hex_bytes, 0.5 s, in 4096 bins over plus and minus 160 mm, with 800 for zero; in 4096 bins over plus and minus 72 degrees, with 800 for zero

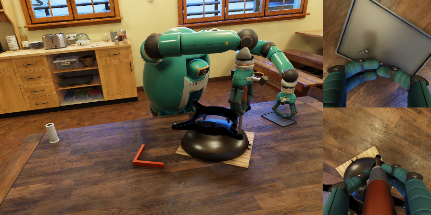R 257 361 746, 1 100 -1, -77 0 -63, 18, tips 0 -18 145, 12 16 146, -12 18 146. L 612 612 1121, 0 100 1, -74 0 67, 0, tips 0 8 128, 12 -5 129, -12 -8 130. Base. Camera 614, -3 41 91, 100 8 0

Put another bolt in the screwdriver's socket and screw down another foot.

800800800800800800F9E80080080080080080080080080080580B7F7800800800FFF8007F37F480080B7F3800800800800800800
